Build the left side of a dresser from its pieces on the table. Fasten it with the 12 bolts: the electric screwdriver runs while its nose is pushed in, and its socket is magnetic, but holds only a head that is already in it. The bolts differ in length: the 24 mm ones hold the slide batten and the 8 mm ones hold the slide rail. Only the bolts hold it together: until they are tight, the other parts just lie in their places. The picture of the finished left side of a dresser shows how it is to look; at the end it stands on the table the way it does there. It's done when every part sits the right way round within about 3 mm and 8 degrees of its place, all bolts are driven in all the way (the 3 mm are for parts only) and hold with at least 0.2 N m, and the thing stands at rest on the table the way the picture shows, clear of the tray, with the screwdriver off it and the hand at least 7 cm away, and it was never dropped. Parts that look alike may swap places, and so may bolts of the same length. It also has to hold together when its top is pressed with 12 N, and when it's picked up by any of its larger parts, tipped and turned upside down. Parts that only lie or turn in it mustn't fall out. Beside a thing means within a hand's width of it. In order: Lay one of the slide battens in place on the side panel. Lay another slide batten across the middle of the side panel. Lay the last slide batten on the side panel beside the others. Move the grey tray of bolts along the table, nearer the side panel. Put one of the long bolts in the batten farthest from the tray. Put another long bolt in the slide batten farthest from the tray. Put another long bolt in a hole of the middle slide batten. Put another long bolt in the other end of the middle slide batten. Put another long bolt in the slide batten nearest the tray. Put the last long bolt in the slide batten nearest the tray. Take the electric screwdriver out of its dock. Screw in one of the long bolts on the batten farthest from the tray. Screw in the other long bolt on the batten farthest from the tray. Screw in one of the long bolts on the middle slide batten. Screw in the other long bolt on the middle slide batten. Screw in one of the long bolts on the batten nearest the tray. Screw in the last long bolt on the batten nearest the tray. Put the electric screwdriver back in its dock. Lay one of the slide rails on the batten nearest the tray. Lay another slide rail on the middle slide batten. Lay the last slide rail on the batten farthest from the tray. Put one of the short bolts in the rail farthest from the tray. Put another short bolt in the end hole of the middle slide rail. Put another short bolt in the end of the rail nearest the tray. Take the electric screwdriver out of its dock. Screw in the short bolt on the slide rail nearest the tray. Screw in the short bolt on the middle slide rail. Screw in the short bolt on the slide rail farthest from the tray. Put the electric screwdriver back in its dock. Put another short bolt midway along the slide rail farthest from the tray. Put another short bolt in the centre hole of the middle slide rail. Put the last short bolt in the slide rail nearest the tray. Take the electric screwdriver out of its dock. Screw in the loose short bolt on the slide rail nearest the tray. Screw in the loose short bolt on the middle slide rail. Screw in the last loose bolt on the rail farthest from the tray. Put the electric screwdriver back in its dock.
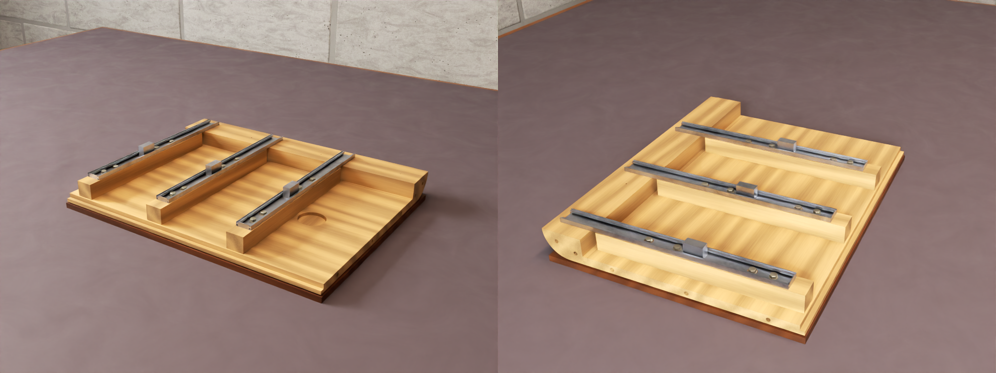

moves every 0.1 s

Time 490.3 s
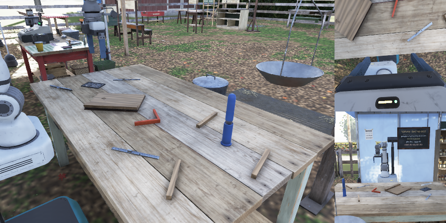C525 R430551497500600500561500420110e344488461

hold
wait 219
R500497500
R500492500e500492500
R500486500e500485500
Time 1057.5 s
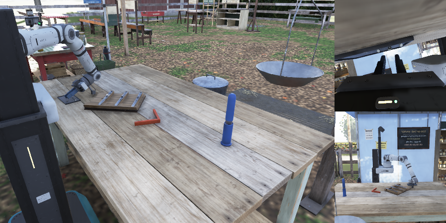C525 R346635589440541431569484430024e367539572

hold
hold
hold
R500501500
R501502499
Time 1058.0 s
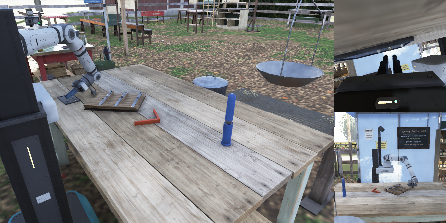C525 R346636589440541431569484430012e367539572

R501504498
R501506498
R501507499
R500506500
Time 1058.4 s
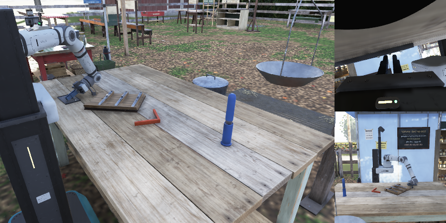C525 R347638588440541431569484430012e368541572

R500504500
R500503500
hold
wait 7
R500500499
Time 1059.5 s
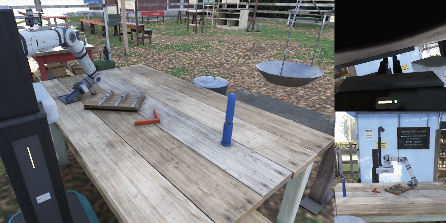C525 R346639588440540431569484430012e368543572

R499499499
hold
hold
R500501500
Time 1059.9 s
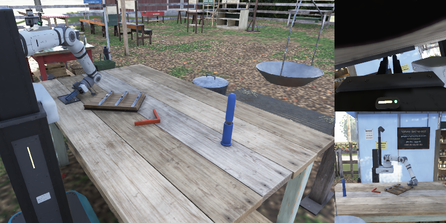C525 R346639588440541431569484430012e368542572

hold
R500501500
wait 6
R500500500
R501499500
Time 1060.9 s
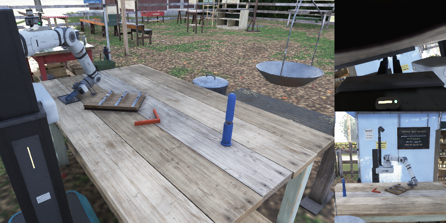C525 R346639588440540431569484430011e368543572

hold
hold
R500500500
R500501500
hold
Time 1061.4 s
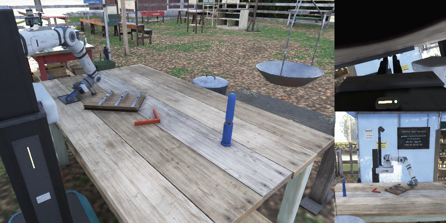C525 R346639588440541431569484430012e368543572

R500501500
hold
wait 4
R500501500500500499496
hold
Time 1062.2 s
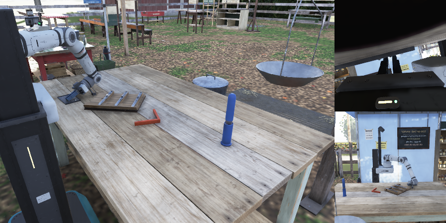C525 R346639588440541431569483430006e368543572

hold
R500500499500500500497
hold
hold
R500500500500500500504
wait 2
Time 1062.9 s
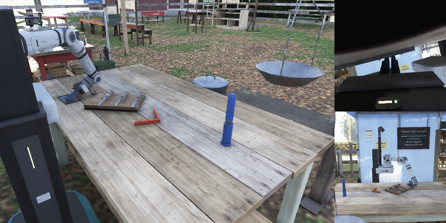C525 R346639588440540431569483430005e368543572

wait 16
R500500500500500500490
R500498500
R501494500501500500500
R504489500502499499500
R508486501504498499500
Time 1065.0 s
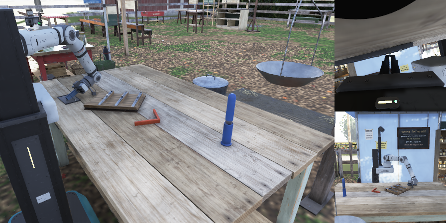C525 R347638588440541432569484430004e368540572

R514484504506495498500
R521484505509493497500
R527486506512492496500
R531488507514491495500
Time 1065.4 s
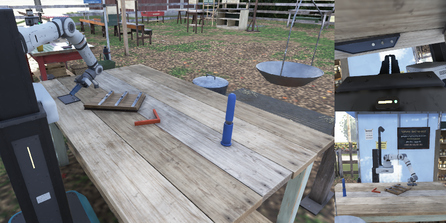C525 R355630590448553433575490434004e370529570

R533489508515490495500
R533490509515490495500
R533490509515490494500
R533492509515490494500
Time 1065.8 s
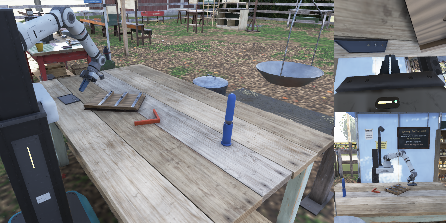C525 R370626594462571440583498445004e372518567

R532493509515490495500
R531495509515490495500
R531496509514490495500
R532497510514490494500
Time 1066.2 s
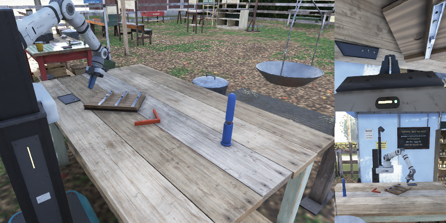C525 R382624597474583451590502456004e375509563

R533498511515490494500
R533500511515490495500
R533502511515490495500
R532503511515490495500
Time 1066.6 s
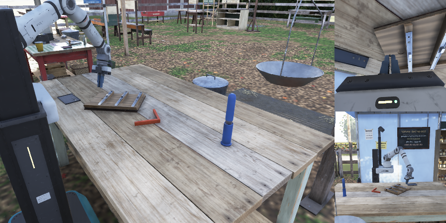C525 R398624602488595470596503473004e379503559

R531503510514491495500
R528504509513492495500
R522506508511493496500
R515507506508495497500
